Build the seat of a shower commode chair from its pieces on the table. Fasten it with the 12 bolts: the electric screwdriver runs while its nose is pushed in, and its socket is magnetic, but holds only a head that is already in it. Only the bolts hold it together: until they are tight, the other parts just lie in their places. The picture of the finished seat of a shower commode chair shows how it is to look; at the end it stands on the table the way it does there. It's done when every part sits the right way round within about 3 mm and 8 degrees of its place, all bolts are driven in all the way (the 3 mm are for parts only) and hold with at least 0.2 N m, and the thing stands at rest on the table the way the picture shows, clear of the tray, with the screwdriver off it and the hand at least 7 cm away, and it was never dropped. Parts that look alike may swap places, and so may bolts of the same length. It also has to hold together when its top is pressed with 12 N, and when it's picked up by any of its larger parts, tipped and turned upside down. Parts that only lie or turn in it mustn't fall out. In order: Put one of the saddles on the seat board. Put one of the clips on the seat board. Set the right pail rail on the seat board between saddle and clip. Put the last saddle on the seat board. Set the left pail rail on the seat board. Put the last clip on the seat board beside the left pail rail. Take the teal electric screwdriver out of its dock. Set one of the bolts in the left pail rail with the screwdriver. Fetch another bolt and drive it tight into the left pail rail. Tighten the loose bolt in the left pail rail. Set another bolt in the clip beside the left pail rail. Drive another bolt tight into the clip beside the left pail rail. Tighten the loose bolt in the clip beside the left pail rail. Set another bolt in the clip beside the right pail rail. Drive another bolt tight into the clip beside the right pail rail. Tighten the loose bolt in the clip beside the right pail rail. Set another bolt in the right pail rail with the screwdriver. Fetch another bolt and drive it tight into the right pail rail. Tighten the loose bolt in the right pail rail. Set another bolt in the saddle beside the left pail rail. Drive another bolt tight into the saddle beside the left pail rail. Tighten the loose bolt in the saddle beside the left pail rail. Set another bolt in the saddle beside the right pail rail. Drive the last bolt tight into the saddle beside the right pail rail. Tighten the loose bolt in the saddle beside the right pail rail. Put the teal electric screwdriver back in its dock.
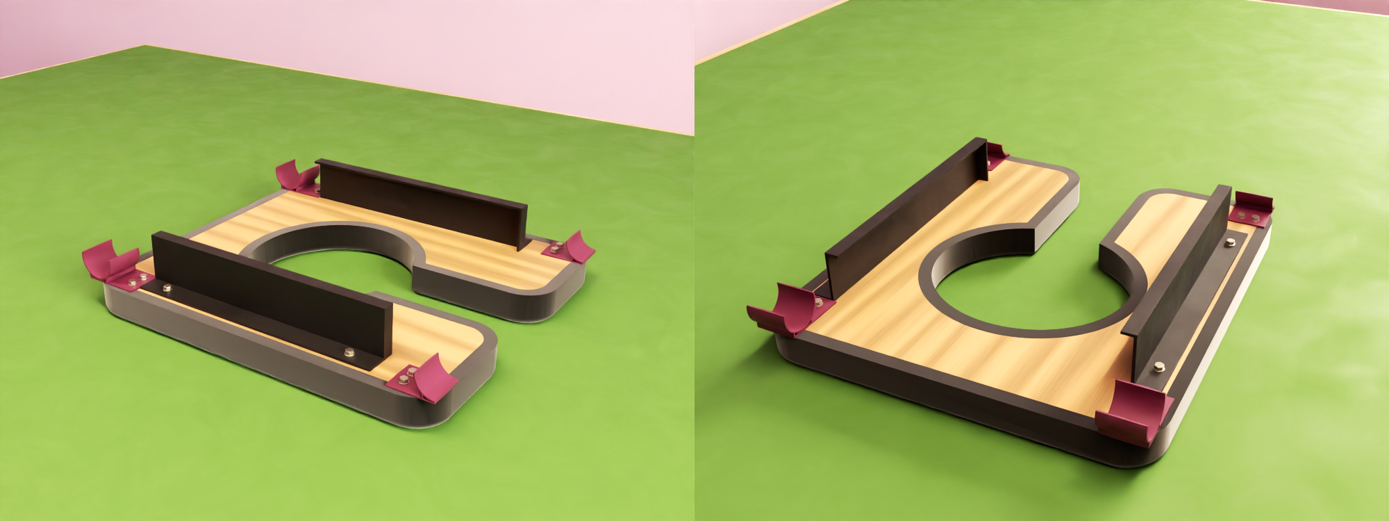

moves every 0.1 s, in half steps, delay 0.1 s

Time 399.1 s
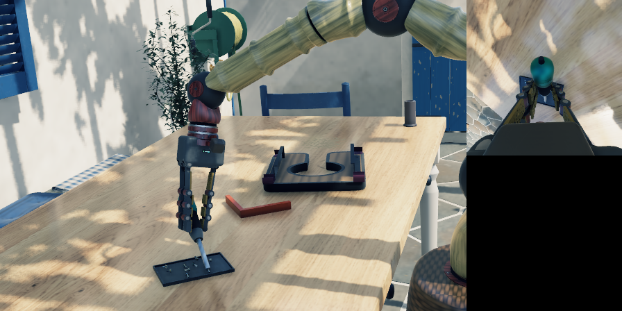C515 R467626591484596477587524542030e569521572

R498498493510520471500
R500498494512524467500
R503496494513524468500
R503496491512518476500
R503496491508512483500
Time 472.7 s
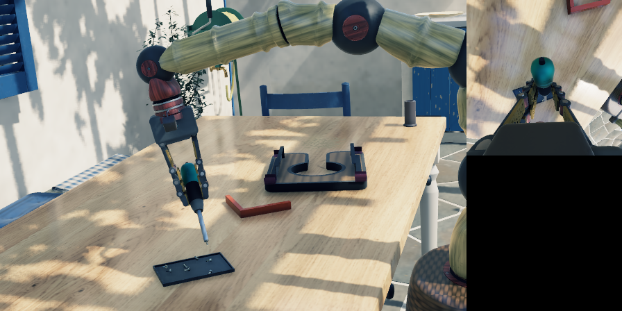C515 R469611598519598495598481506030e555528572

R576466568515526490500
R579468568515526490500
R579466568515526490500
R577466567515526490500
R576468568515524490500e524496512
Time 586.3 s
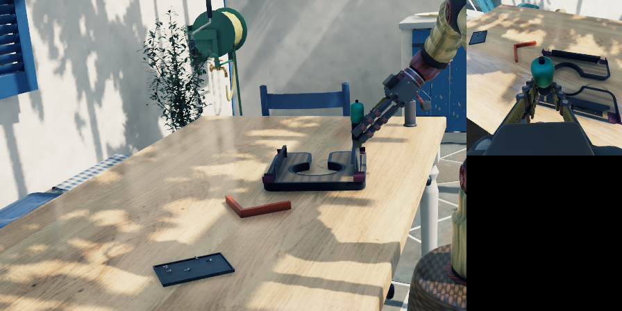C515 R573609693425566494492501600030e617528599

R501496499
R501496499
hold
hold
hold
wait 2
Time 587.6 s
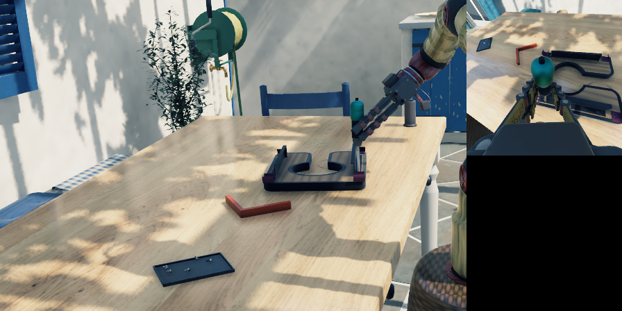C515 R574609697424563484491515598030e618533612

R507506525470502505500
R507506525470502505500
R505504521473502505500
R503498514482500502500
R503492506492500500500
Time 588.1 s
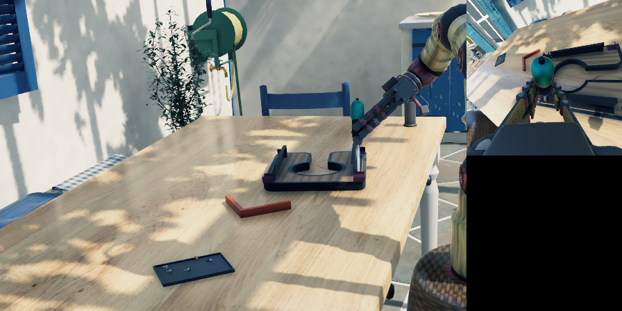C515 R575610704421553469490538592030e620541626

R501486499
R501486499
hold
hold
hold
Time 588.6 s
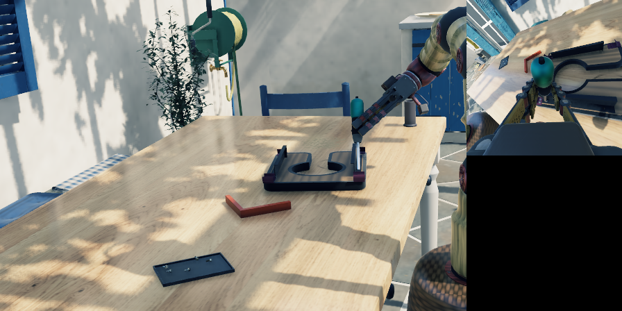C515 R575609705421552467490542590030e620542628

hold
hold
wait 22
R503490497
R503482497
R499468499499500499500
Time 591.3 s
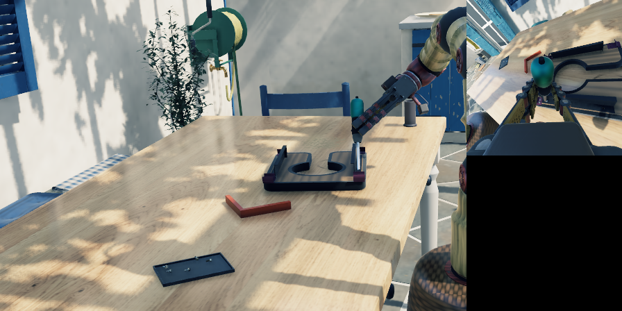C515 R576609706421552467490542590030e620542628

R494454500494500495500
R479448499487500485500
R459454497478498474500
R437468491472500463500
R422484482469502454500
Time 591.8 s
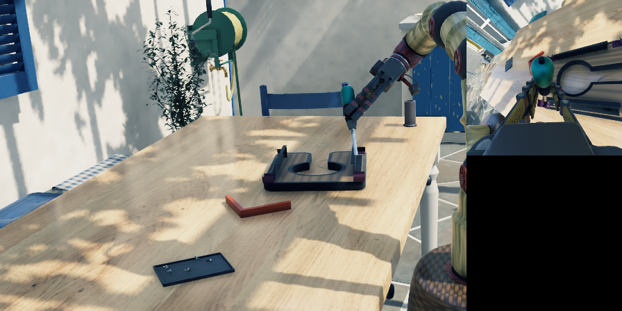C515 R569599706430559460497554584030e616538629

R411496466471504449500
R409506454477508446500
R412510445483510445500
R414510439485510448500
R417512436490508449500e426506486
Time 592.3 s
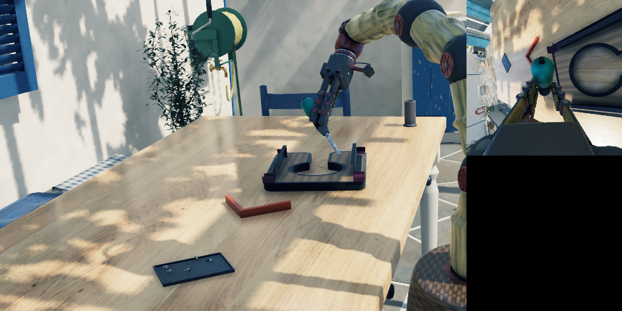C515 R546601696460575448532565569030e598535630

R420514436493508449500
R421514435497510451500
R424516435501510452500
R427516432505510453500
R428516430508510456500
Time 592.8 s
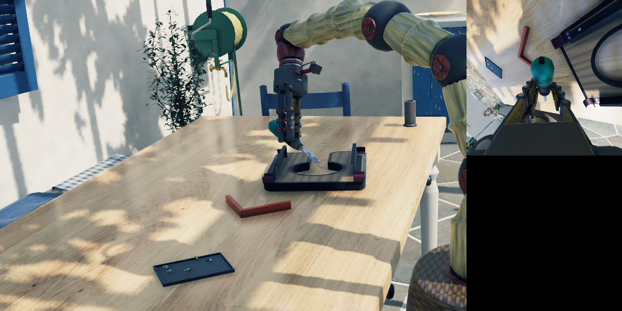C515 R524607679494585447564544563030e579535623

R428514428513512457500
R429510423517512458500
R432504420523512461500
R433498419528512464500
R435492417531514466500
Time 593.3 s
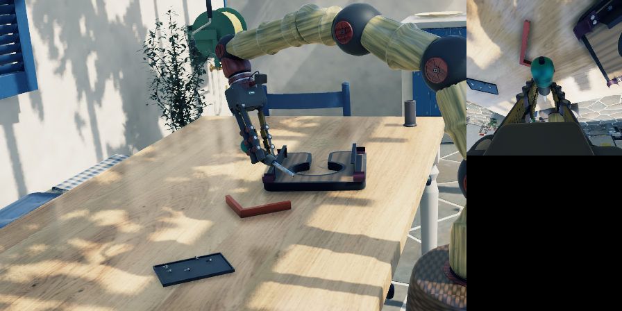C515 R505611659524589460581505559030e562534612

R435490417533514471500
R436490419536514476500e448510441
R439488419539514479500
R443484417540514483500
R443482414542512487500
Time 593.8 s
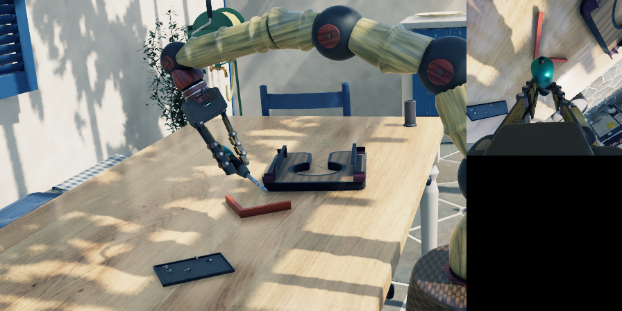C515 R487609636544589489584464541030e548533592

R444480410544512491500
R444480407544512497500
R449480408542512501500
R453480410543510504500
R457482411543510507500
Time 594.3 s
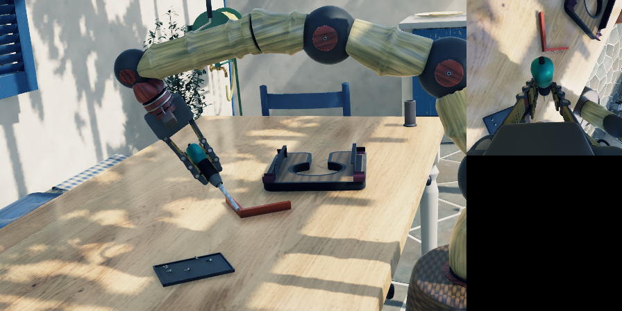C515 R473605614547587517585450516030e542532577

R461484409543510513500e481516430
R466488408543510518500
R470490406543508521500
R477496405542506525500
R485504404541506533500
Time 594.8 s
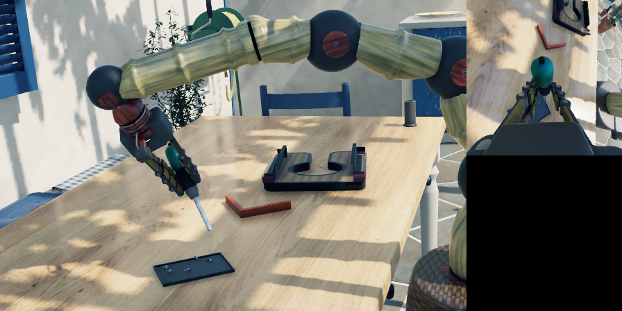C515 R463603589538579548592462490030e541533558

R497510412539506537500
R507520425535504538500
R509526446527502533500
R510526466516502523500
R507520484509502514500
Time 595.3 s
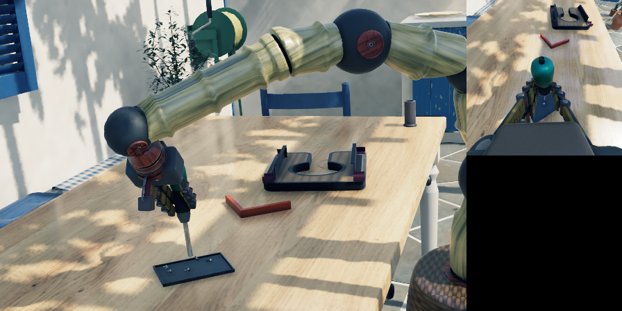C515 R463608570517569571598497480030e549532543

R504512496
R501502499
hold
hold
R504494501
R504494501501500499500
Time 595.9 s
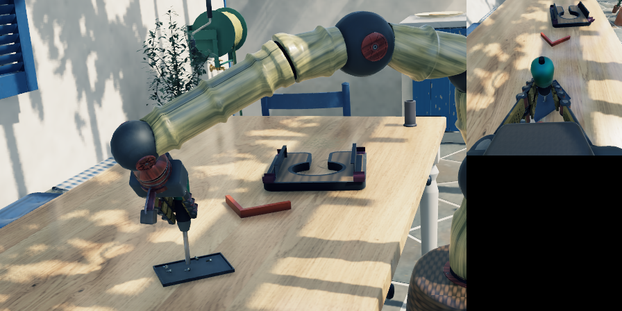C515 R463611568515567572598501479030e551533541

hold
hold
hold
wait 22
R501500501
R500504500500500503500
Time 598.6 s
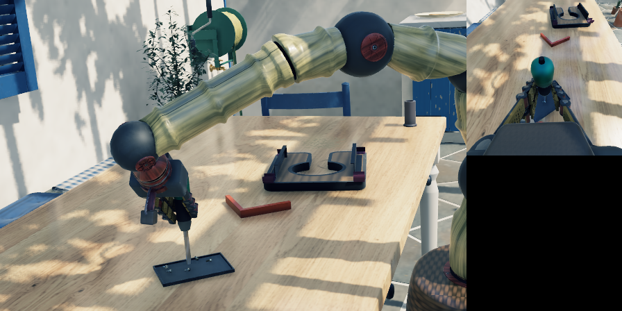C515 R463611568515567573598500479030e550533541

R500508500
R503508500
R503506500500498500500
R503502500500496500500
R498498496500486500500
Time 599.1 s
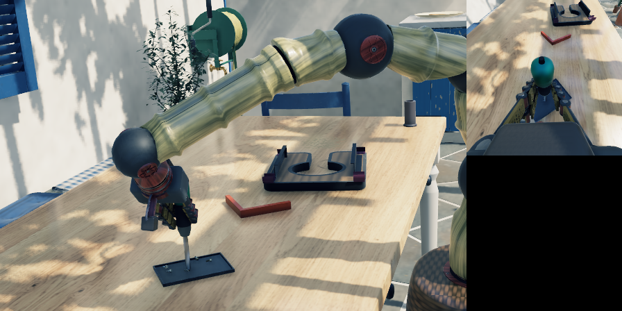C515 R463614568514567573598501480030e550534541

R496498493500472500500
R493498490499464501500
R493498490497460500500
R491498489497460500500
R493498490499460501500
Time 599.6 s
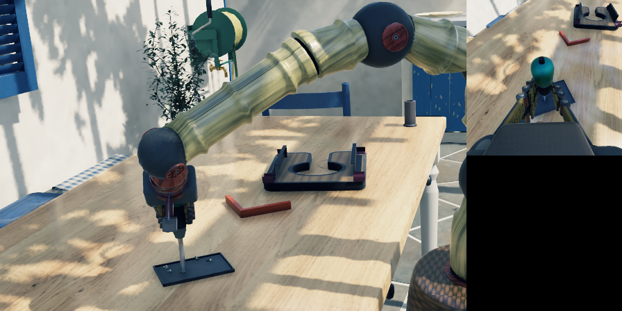C515 R460614566493567574600501508030e558530541

R494496495500470500500
R499490499500484500500
R502484504493500502500
R508478512487512505500
R515482525478526509500e501498520
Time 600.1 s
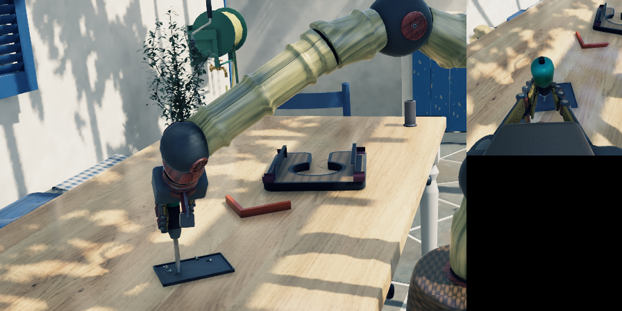C515 R459613565481569570597503524030e566526542

R522488535467540515500
R528496537460550517500
R530500536458552518500
R532504530461554518500
R536506523462554517500
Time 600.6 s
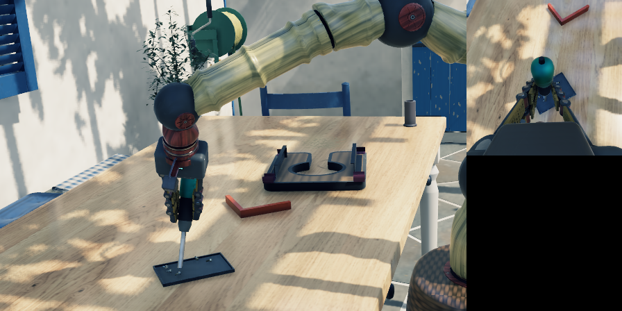C515 R465613574494587549597518481030e569523550

R540510518462554517500
R542512517464554518500
R543516510465556517500
R542516501465556517500
R539516496468556517500
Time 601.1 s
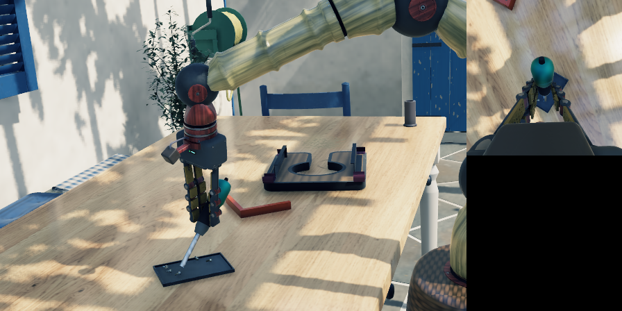C515 R476618577496598519570516431030e578521557

R537516493468556517500
R531516490471550514500
R525514491476540511500e528508505
R515506492486524506500
R507500498494510503500
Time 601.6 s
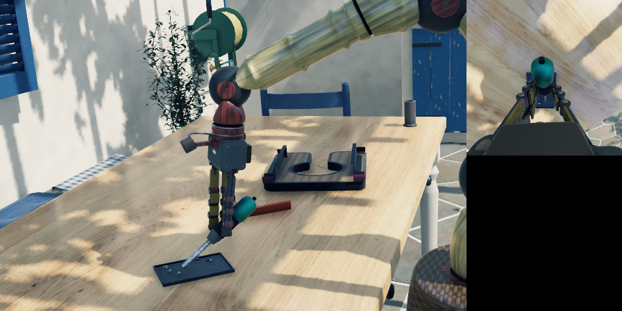C515 R483623575487599497532502405030e589520560

hold
hold
hold
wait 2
R503494500
hold
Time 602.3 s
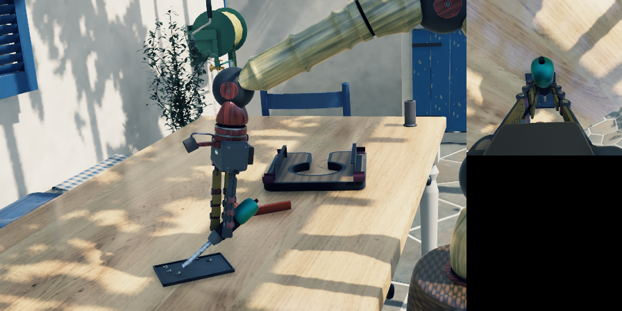C515 R483623575486599496530501405030e590520560

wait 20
R503496500503500500500
R501498496507500501500
R500500492513500504500
R500502492517496505500
R501502493517492505500
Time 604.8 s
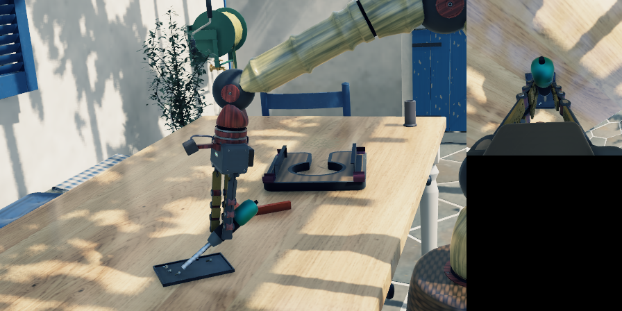C515 R483624574485599502530506405030e591520559

R501502496514492505500
R499500499510494504500
R496498499
R496496499
R496496499
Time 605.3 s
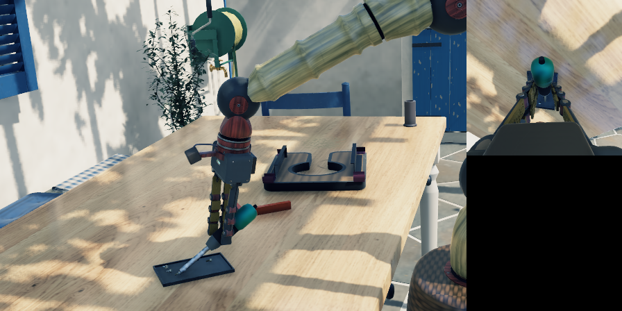C515 R482625572481598512535518408030e593521557

R497496500
R499496499
R500498500
R500498500
R499498501494504497500
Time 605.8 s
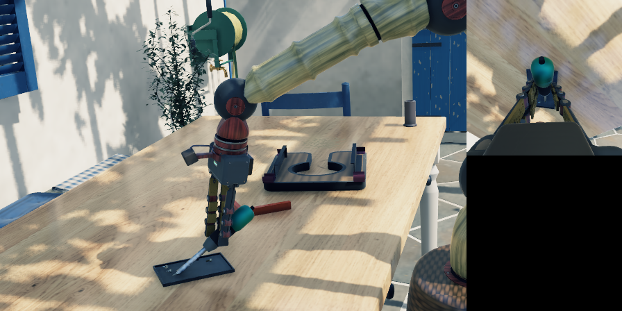C515 R481626572481598512535518408030e592521557

R496498502481510494500
R493498504471516493500
R495498506467520491500
R496498504467522488500
R497496503467524488500
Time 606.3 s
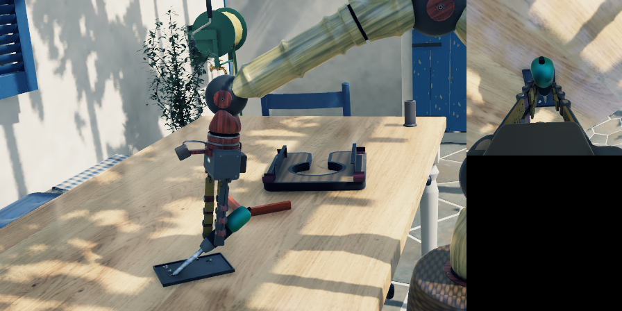C515 R479626572486599495525499403030e586521560

R497496503469522490500
R497496503474518490500
R496496502486510495500
R497496497507496501500
R497496494527482506500
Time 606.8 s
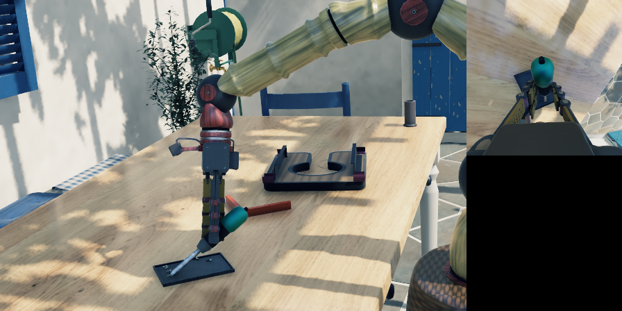C515 R478626573491596473508474404030e579523565

R498496493533478509500
R498496496533478509500
R497496497531478510500
R496496496526480508500
R496496496516488504500
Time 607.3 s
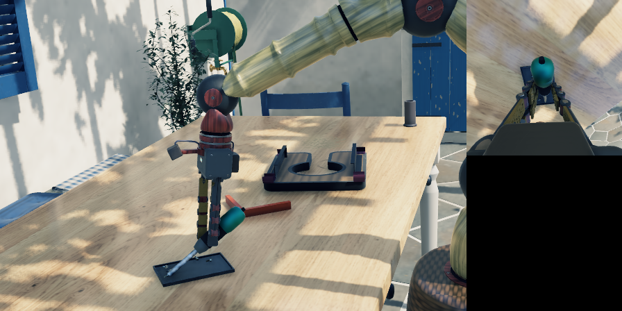C515 R476626572486599497526501404030e583521560

R494496497507494501500
R496496502
R499496501
R497494500
R497492500
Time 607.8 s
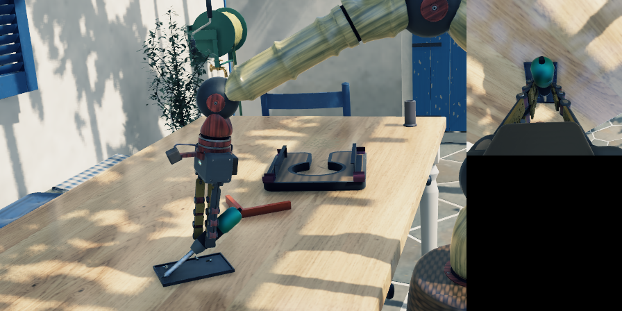C515 R475626571484599504532509406030e583521559

R496490499e496508499
hold
R496490499
hold
R500490500
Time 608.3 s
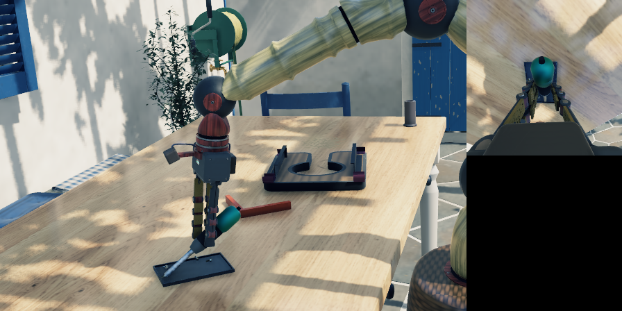C515 R474625571486599504532509406030e582522558

R504490501
R509482505
R510478510
R509478517
R503482517
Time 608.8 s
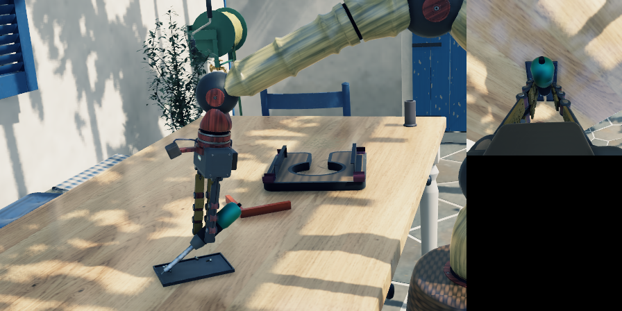C515 R475623572484599504532509406030e585521559

R502488510
hold
hold
hold
hold
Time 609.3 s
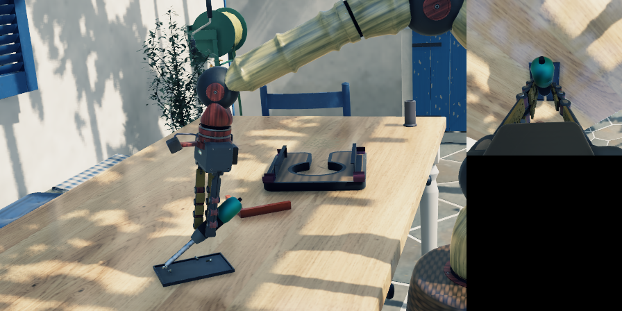C515 R475621574484599504532509406030e585521559

hold
hold
hold
hold
hold
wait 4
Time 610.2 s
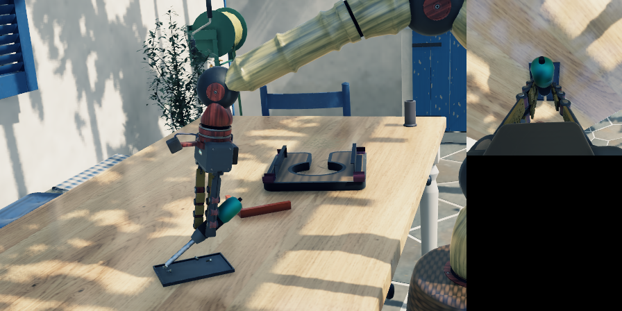C515 R475621574484599504532509406030e585521559

hold
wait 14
R503494503
R505488510500496500500
R509482519499490501500
R518472536500484503500
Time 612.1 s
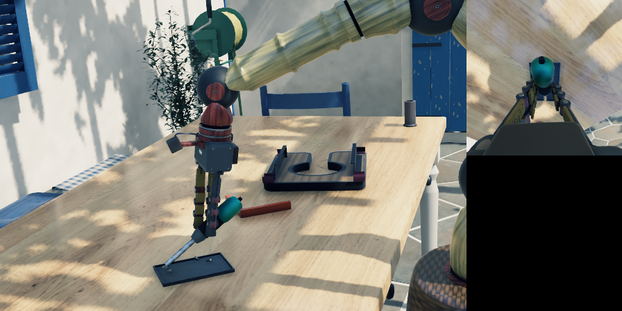C515 R475621574484599504533509406030e585521559

R526466554500478503500
R534462572499472504500
R540466584500470506500
R546472589503472506500
R548476589503472506500e524502509
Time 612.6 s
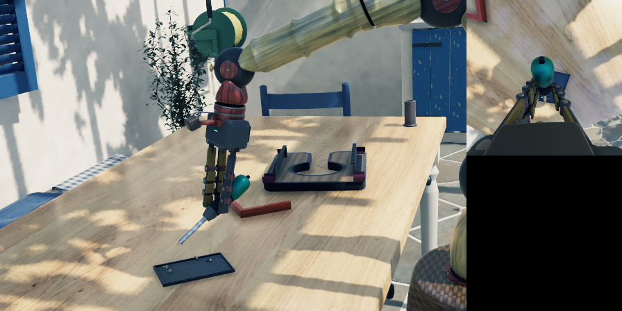C515 R482614590480598499552509415030e593518562

R550480590504474507500
R548482592504474507500
R551482592507476507500
R554482592507476507500
R557482591509476508500
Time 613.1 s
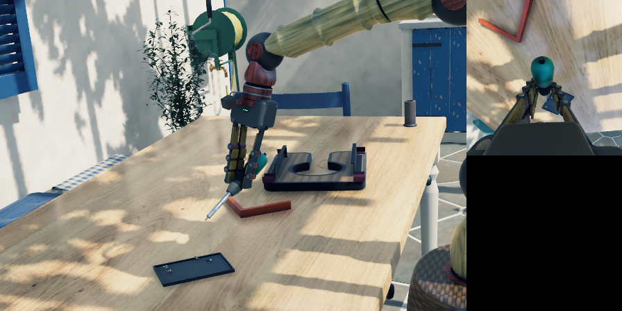C515 R494609614474596496570516431030e599518564

R557484591509476508500
R556484590509476508500e506508514
R556484590512476508500
R551480589512478508500
R548478589512478508500
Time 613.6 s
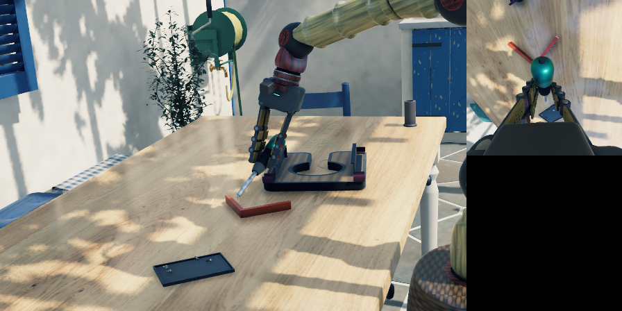C515 R510606640466594496583528452030e602518568

R543478592513478507500
R540480595514480508500
R536484596514482508500e489514544
R536486596514482508500
R539488591514482508500
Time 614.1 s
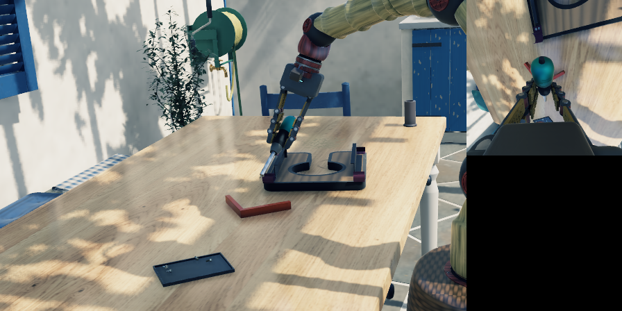C515 R520602663460592498587538470030e601520576

R545484583517482508500
R555478573519480509500
R563474567520480508500
R569474567523480508500
R573476565524478506500e516514523
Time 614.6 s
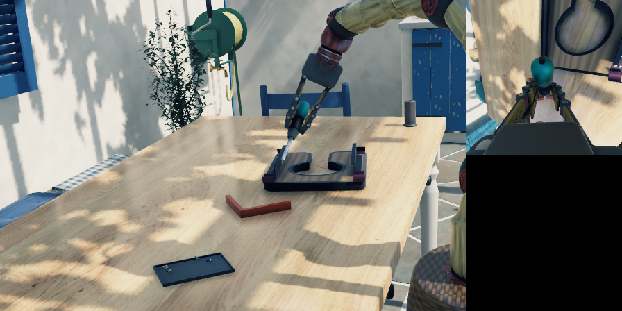C515 R533598685452588503588548492030e602522585

R574476564527478506500
R574478561528478505500
R574478564530478506500
R575480570531478505500
R573480574534478502500
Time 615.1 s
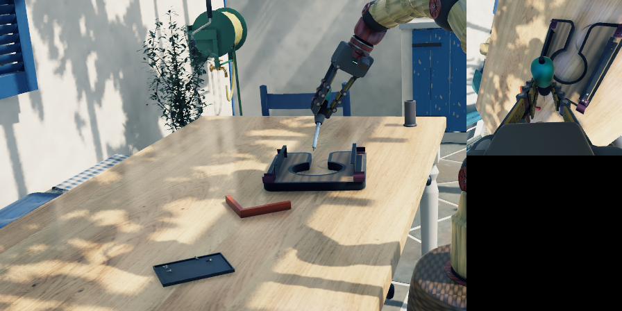C515 R552593703446583513583551522030e607524591

R571482577537480499500
R571482574541480497500e519526529
R570486571545478496500
R567496563549476491500
R563508553552478488500
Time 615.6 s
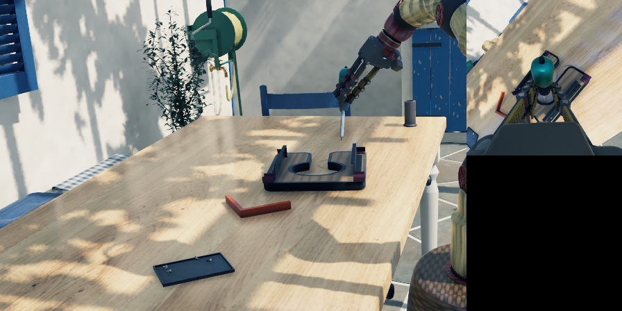C515 R571589723442576529575537555030e612529598

R547524535548482487500
R530534517539486487500
R513544504528490491500
R501546499517494494500
R497538497
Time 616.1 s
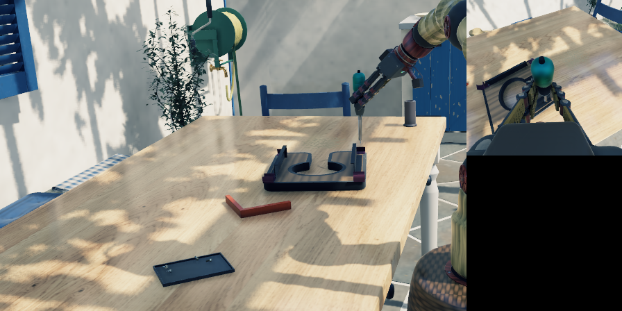C515 R582597732443568547567505574030e615536596

R497526497
R498514496e500496508
R498506496
R500498497
hold
